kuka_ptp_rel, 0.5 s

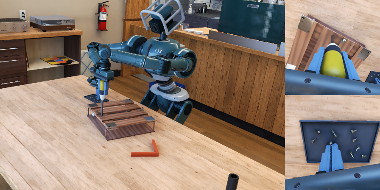R joints 74 58 -92 124 -106 81 50, 358 -215 16, 1 0 -100, 29 -96 0, 2. L joints 100 18 -87 57 -86 100 -140, 588 137 219, 0 0 -100, 1 -100 0, 35. Torso joints 307. Base. Camera 1506 1363 803, -65 -66 -36, -73 68 8

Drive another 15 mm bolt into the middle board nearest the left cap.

R: PTP_REL {A1 0.00, A2 0.03, A3 0.00, A4 0.07, A5 -0.01, A6 0.01, A7 0.04}
R: GRIP(0.0)
L: PTP_REL {A1 -0.10, A2 -0.22, A3 -0.06, A4 -0.42, A5 -0.07, A6 -0.11, A7 -0.21}
L: GRIP(0.0)
